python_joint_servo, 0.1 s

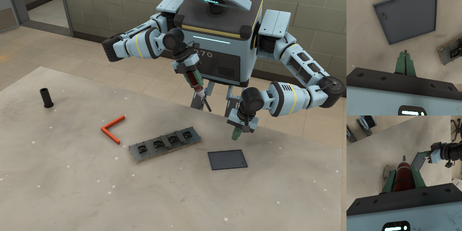R joints 110 27 -68 123 -89 79 -76, 381 17 243, 0 50 -86, 17 85 50, 36. L joints 91 56 -72 119 -100 83 63, 438 220 69, 0 -18 -98, 5 -98 18, 2. Torso joints 385. Base. Camera 1352 357 921, -70 -32 -64, -42 91 0
right.servo_j([1.912, 0.477, -1.180, 2.147, -1.555, 1.385, -1.323])
right.gripper.move(0.036)
left.servo_j([1.589, 0.971, -1.252, 2.071, -1.752, 1.455, 1.100])
left.gripper.move(0.002)
torso.move(0.385)
base.move(0.000, 0.000, 0.000)

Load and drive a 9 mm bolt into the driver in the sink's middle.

right.servo_j([1.907, 0.479, -1.183, 2.148, -1.558, 1.381, -1.325])
right.gripper.move(0.027)
left.servo_j([1.555, 1.017, -1.248, 2.117, -1.708, 1.327, 0.775])
left.gripper.move(0.000)
torso.move(0.387)
